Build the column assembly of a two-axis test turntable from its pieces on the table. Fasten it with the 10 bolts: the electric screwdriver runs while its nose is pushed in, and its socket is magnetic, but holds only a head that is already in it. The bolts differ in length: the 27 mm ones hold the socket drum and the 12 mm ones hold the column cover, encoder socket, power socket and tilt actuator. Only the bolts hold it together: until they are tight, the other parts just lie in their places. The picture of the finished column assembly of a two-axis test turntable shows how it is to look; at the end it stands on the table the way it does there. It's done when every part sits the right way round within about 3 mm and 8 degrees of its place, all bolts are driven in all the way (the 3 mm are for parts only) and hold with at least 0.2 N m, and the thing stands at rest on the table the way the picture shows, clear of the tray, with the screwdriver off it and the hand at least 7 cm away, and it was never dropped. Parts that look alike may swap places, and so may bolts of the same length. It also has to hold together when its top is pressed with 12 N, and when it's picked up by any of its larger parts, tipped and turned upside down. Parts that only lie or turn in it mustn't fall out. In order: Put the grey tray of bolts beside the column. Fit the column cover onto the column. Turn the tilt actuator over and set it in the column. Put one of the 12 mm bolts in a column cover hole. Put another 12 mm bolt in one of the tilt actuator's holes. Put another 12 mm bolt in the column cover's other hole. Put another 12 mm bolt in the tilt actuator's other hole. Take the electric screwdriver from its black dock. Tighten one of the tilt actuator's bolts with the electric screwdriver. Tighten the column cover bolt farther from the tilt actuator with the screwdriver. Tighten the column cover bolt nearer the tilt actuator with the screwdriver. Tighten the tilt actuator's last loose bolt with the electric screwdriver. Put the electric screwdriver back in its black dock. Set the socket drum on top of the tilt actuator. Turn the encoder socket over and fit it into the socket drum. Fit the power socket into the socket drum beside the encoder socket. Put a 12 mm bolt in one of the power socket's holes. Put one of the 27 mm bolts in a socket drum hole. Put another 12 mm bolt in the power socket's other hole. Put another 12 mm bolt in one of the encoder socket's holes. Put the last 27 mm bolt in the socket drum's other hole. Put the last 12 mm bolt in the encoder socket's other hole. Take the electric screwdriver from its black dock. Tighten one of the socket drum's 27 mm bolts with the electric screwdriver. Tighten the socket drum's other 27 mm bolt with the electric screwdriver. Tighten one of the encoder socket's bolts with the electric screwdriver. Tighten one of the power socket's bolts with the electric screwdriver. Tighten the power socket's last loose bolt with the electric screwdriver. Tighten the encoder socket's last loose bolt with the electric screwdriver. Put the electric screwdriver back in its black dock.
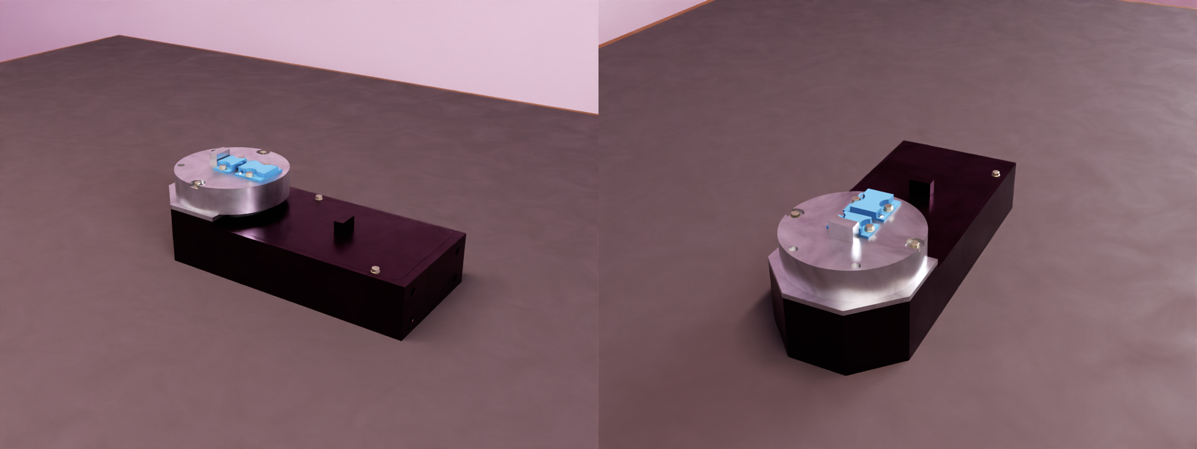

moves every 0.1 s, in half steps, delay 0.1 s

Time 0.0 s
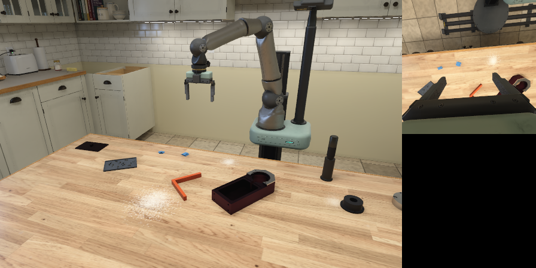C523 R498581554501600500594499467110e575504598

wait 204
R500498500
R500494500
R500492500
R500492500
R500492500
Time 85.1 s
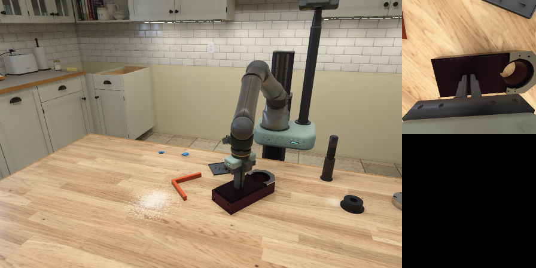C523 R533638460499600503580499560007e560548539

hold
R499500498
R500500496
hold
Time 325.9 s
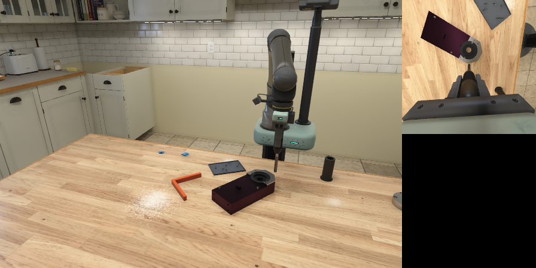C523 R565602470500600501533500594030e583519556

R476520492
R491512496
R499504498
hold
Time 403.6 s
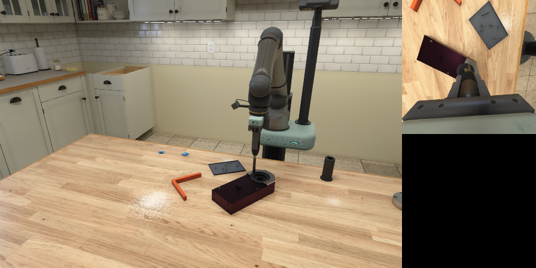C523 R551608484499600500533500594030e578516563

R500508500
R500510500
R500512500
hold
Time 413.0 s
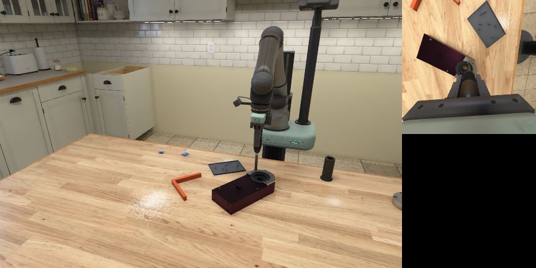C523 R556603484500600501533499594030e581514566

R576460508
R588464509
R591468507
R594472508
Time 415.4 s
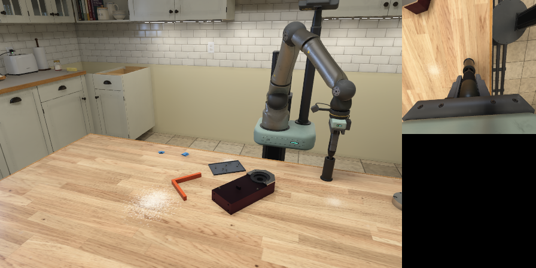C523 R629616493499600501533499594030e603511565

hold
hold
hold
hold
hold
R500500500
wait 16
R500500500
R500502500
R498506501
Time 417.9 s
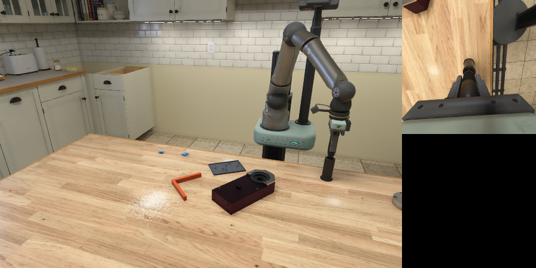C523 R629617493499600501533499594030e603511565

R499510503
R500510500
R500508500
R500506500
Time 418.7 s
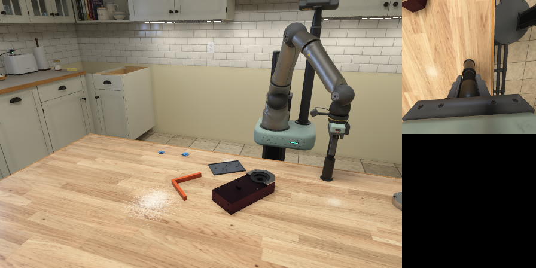C523 R629620493499600501533500594030e604512563

hold
R500500500500500500500
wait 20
R498500501500500500522
hold
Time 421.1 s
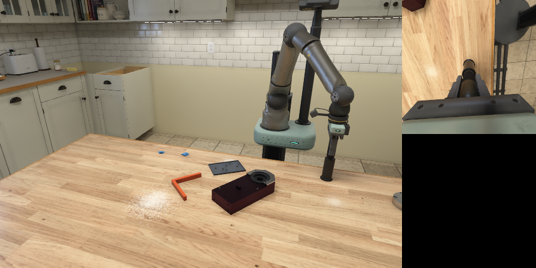C523 R629621493500600501533500594036e603512563

hold
hold
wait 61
R500494500
R500484500
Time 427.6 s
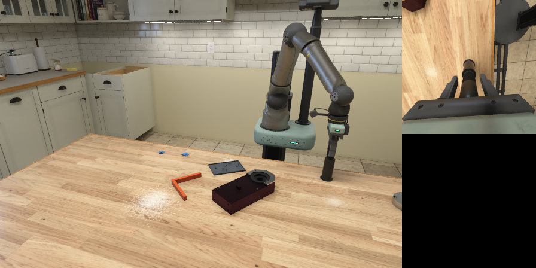C523 R629619493499600501533500594052e603512564

R500466500
R500452500
R502440499
R503434496
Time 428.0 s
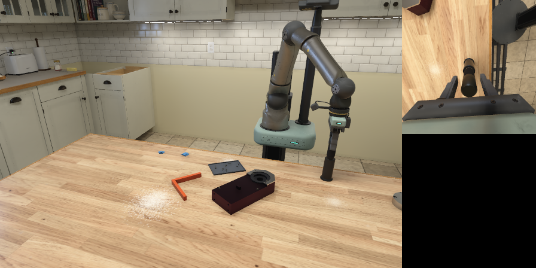C523 R629608493499600500533500594052e603509568

R512440489
R524452481
R540474468500502500500
R552494460500504500474
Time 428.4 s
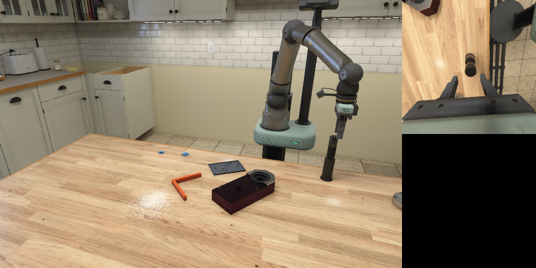C523 R634599489500600500534500594052e605510568

R562514450
R568528443500504500500
R571540441
R572544443500504500500
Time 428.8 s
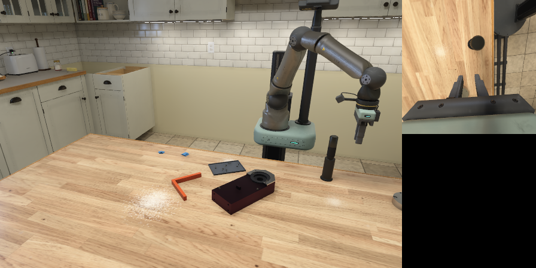C523 R651606475499600501537499593026e611519553

R572548443499504498500
R572552443497504499500
R569556447498504501500
R568560448500504500500
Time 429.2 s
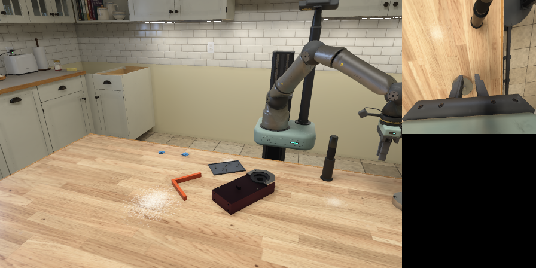C523 R665616464499600501539499592026e621533539

R566564449499504498500
R560564451497504499500
R552564458
R543562465499502498500
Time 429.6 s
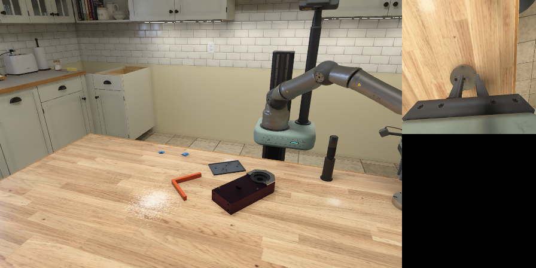C523 R679632453499600501542499591026e633553529

R530552476499502498500
R520540486
R510524493
R504512498
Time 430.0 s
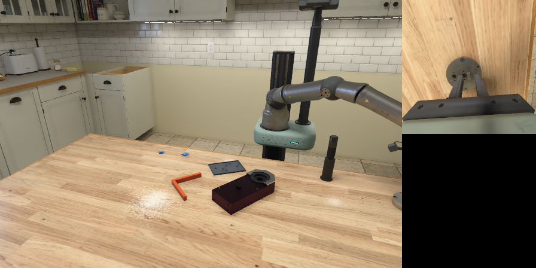C523 R683640450500600501542499591026e637564525

hold
R500500500
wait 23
R500502500
R500504500500502500500
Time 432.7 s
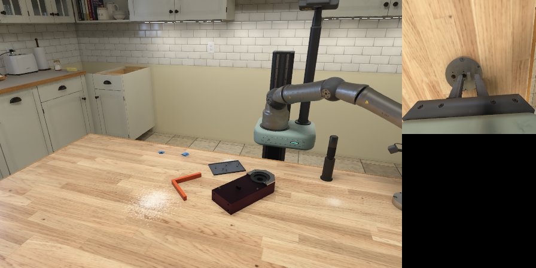C523 R683640450500600501543499590026e637564525

R500508500
R502514499
R502514499
R500510500
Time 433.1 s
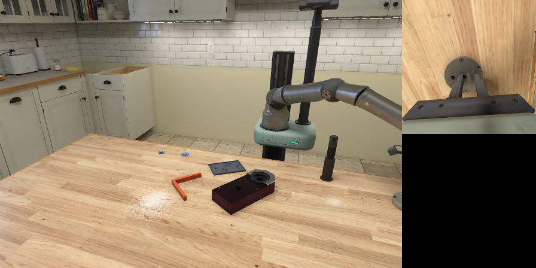C523 R683642450500600501543499590026e638565525

R500508500
R500508500
hold
hold
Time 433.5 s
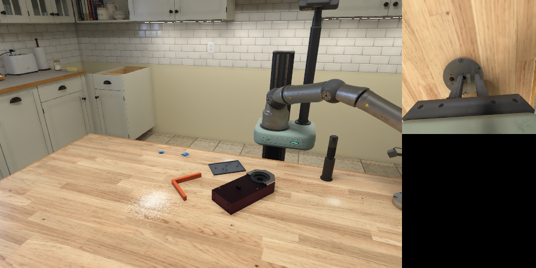C523 R683644450500600501543499590026e638566525

R500500500500500500474
hold
hold
hold
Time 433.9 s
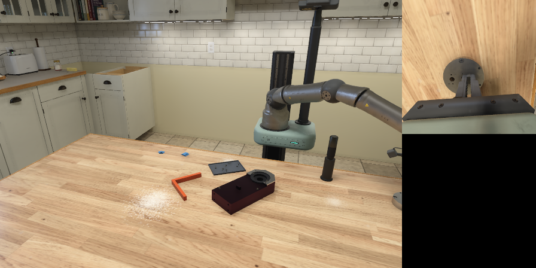C523 R683644450500600501543499590007e638566525

hold
hold
hold
hold
hold
R500500500
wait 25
R500498500
R498494501
R494488501
R484478504498502501500
R468470507498504501500
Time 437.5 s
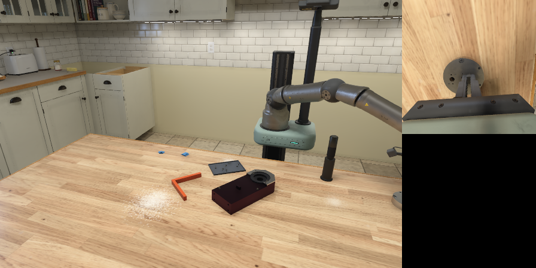C523 R682642450500600501544500590007e636563525

R450464512500506500500
R431464515500508500500
R417466518500508500500
R410468521500510500500
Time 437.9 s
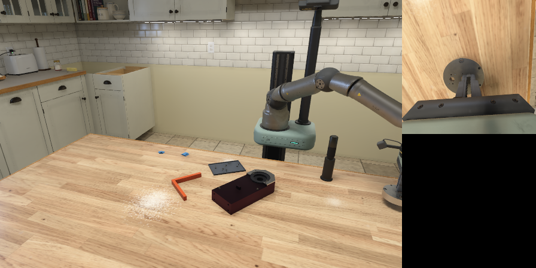C523 R667634454500600500549500587007e626548529

R406472523502510499500
R404474524503510501500
R401478521501512502500
R402482523500512500500
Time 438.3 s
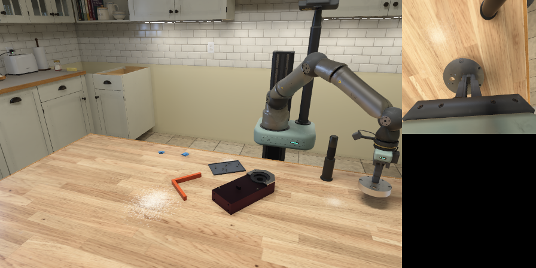C523 R648629458500600501555499584007e614536535

R402482523500512500500
R402482523500512500500
R402484523500510500500
R402486523501510502500
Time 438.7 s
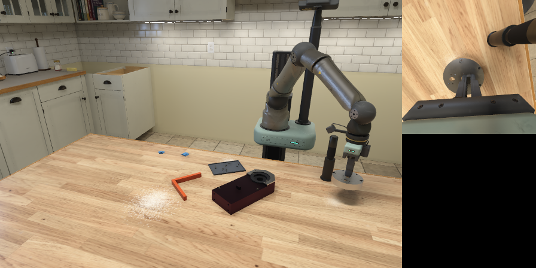C523 R626626463500600500562499578007e603527542

R404488522501512502500
R402488523500512500500
R401490521500512500500
R401492521500512500500
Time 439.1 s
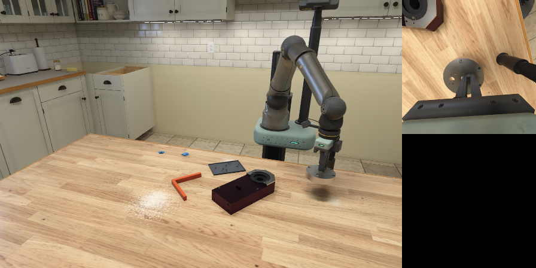C523 R601623469500600500570499571007e594523548

R402496523500512500500
R399496522501512502500
R401498521501510502500
R404504522500510500500
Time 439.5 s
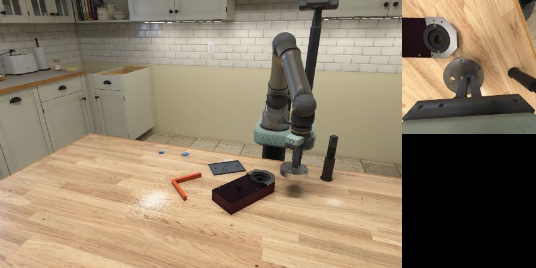C523 R582623473500600501575499566007e586521552

R408508522500510500500
R420514519500508500500
R438518516500506500500
R458516510
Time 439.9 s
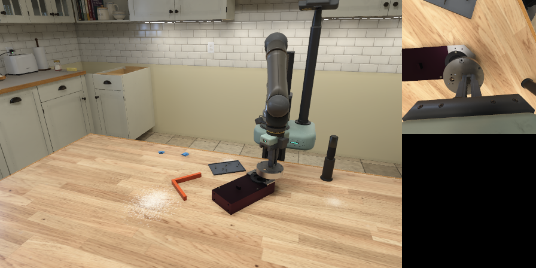C523 R563626478501600501580499560007e579522554

R479512504499502503500
R492508502
R498506501500500500500
R500504500
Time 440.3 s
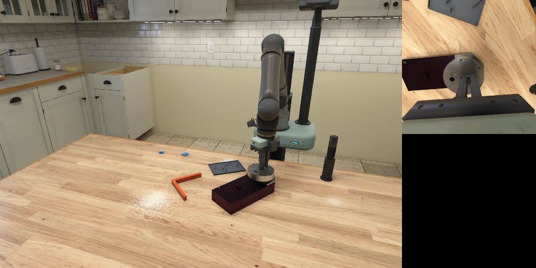C523 R559628479500600501580500559007e578523553

hold
hold
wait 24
R500500500
R500502500
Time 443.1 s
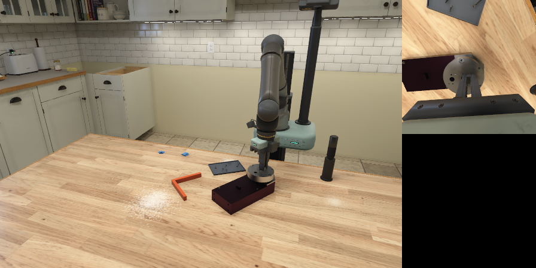C523 R559629479500600501580499559007e577523553

R500502500
R501502502
R501504502
hold
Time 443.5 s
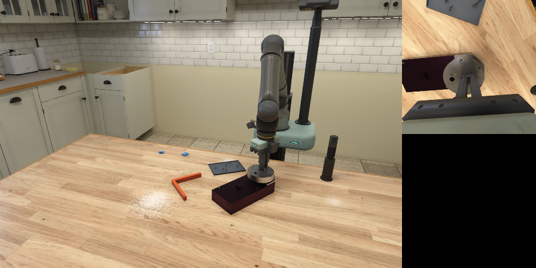C523 R559630479500600501580499559007e577523553

R500502500
hold
R500502500
R502502499
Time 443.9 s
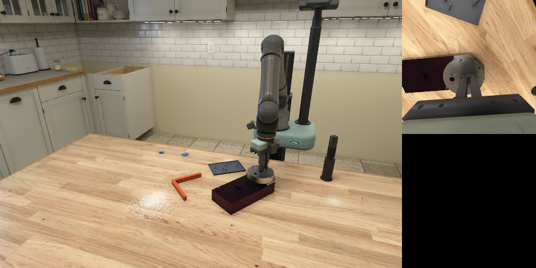C523 R559631479500600501580499559007e577523552

R502502499
hold
R500504500
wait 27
R500504500500500500515
hold
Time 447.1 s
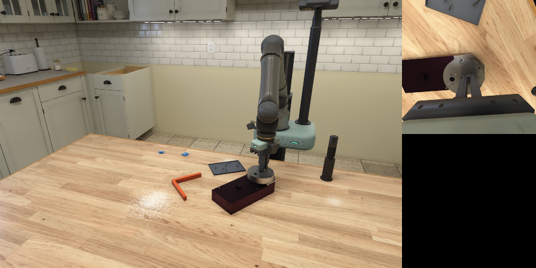C523 R559631479500600500580500559010e577523552

hold
hold
R500500500
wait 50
R500498500
R500492500
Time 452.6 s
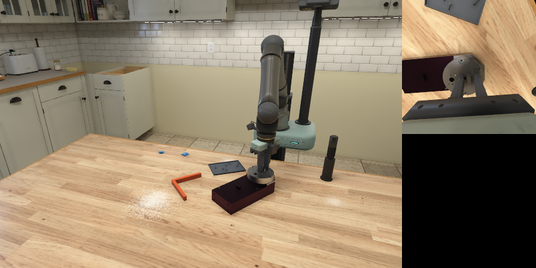C523 R559631479500600501580500559022e577523552

R495486503500504500500
R490482507503510501518
R479480515505518502500
R469480523506526504500
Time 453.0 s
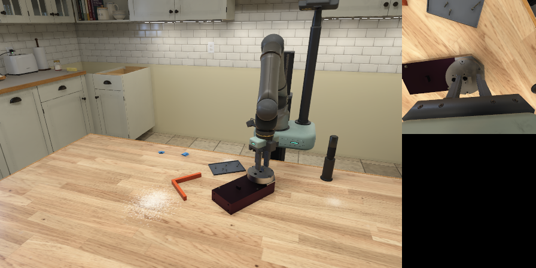C523 R555627481499600503586499551040e578522554

R460484532509534504500
R454490537511542503500
R447494541513548503500
R443494542513552504500
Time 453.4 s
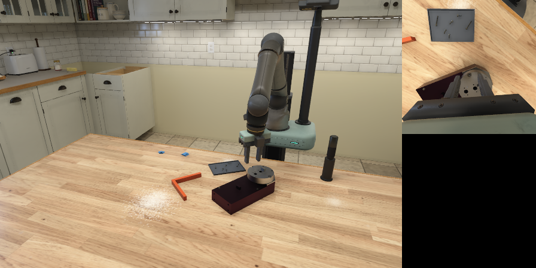C523 R544624490499599512598499519040e577522555

R445496542515552503500
R445498542516552501500
R447500541515552499500
R448502540514552497500
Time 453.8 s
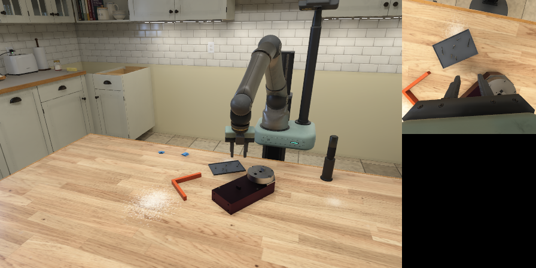C523 R533624499506597523598499478040e573524553

R450502539513552495500
R450504539512552494500
R450504539512552494500
R450506539512552492500
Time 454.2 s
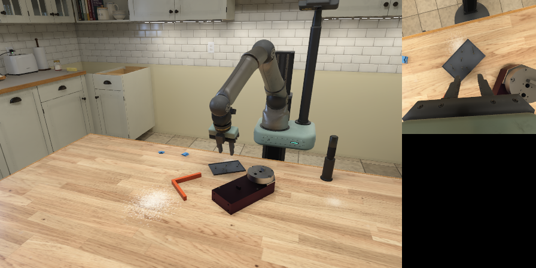C523 R521625507521594527581499441040e565529552

R451506536511552490500
R451506536511552490500
R454506537510552488500
R454506537507554487500
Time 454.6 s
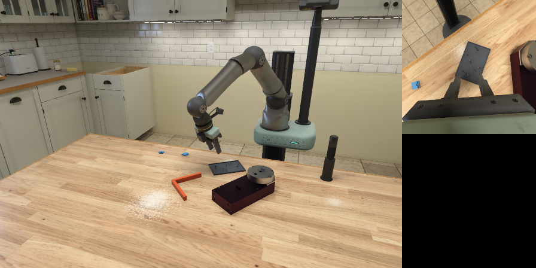C523 R511626516539589521550499413040e555536553

R453506535505552488500
R453506535504552487500
R453506535503552485500
R451506536502552486500
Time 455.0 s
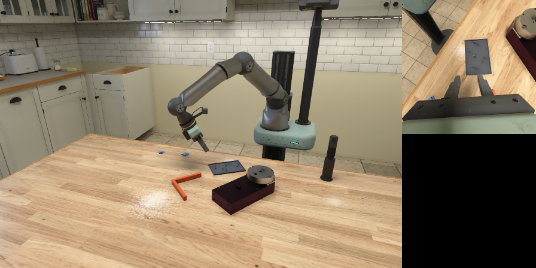C523 R500627523554584505511499401040e543542558

R450508534500552487500
R449510533500552487500
R451510532497552486500
R452510533495554487500
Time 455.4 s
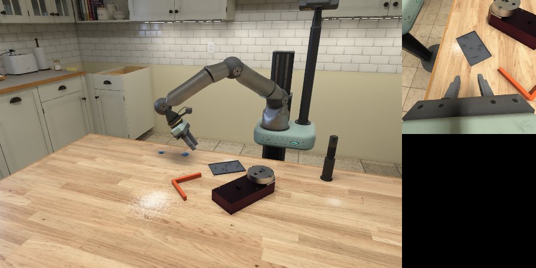C523 R490629530560578484475499403040e533547566

R450512534495554487500
R447512533494552488500
R447512533492552488500
R448510535490552489500
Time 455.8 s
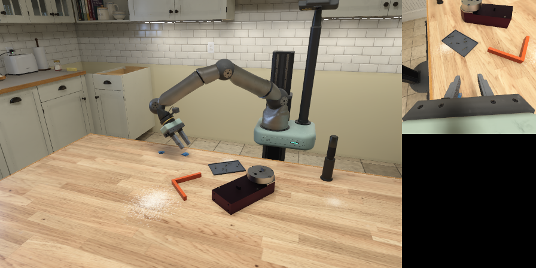C523 R477632538554570453434499425040e526550577

R447512533488552490500
R446514534489554492500
R446516534487554493500
R445516537486552494500
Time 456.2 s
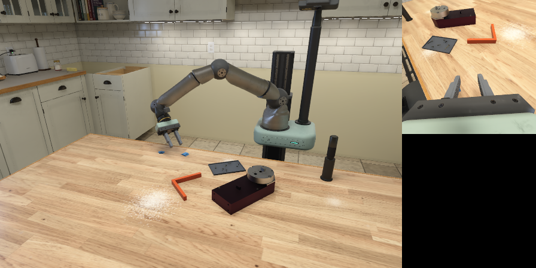C523 R465635546533561428410499457040e522551587

R443520538487552496500e490504537
R442524536487552497500
R447526534487548497500
R454528533488542499500
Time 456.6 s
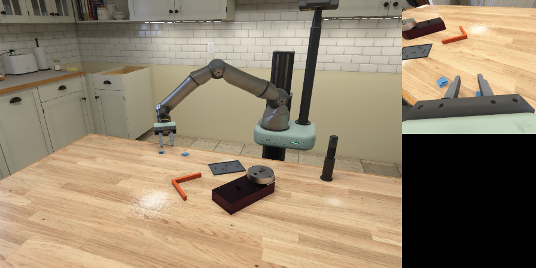C523 R454639554508554416401499490040e520553595

R465526524491532500500
R477524516494520501500
R488518506498510501500
R496510502
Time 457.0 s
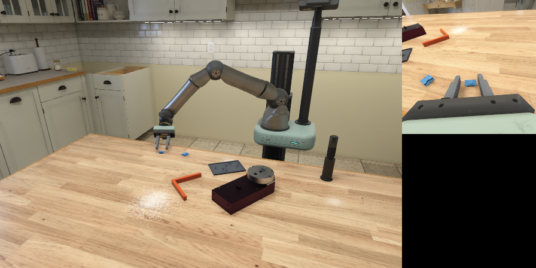C523 R448645558493550414400499507040e518555599

hold
R500502500
hold
hold
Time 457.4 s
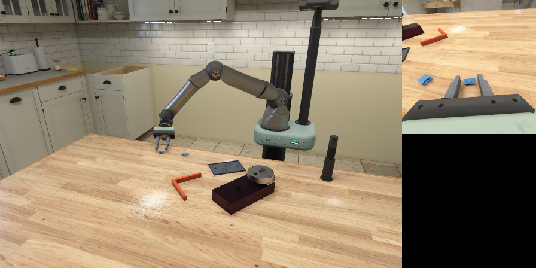C523 R448645557493550414400499507040e518555599

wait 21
R500502500
R500504500
R499508498498500501500
R499508498
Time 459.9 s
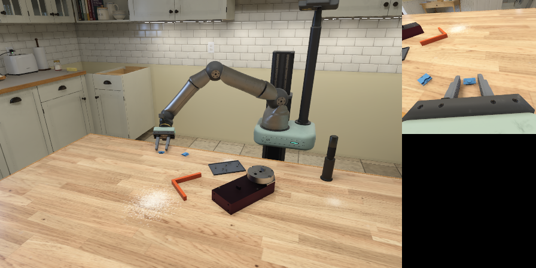C523 R448646557493549413400499507040e518556599

R500508500
R500508500
hold
hold
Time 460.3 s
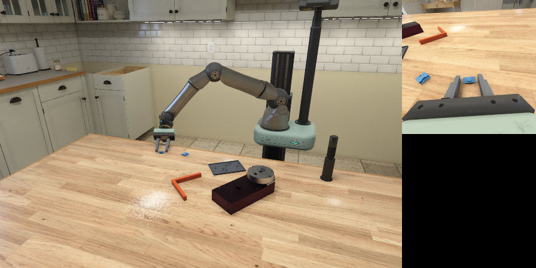C523 R448648557493549413400499507040e517557599

R500500500500498500497
R500500500500498500496
hold
R501500502500500500497
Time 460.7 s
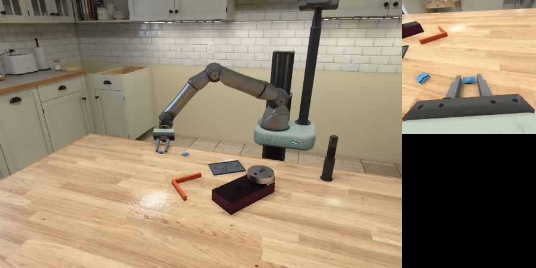C523 R448648557494549413400499507036e517557599

hold
R500500500500500500497
hold
R500500500500500500497
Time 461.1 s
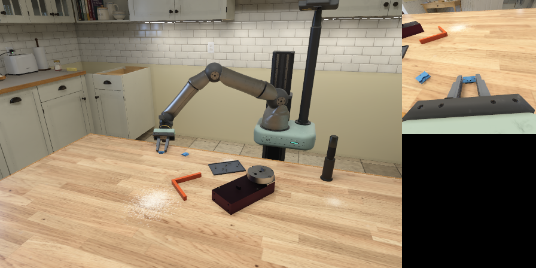C523 R448648557494549413400499507031e517557599

hold
hold
R500500500500500500496
R500500500500500500508
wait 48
R500498500500500500490
R502494499
R504488495
R512482492500498500500
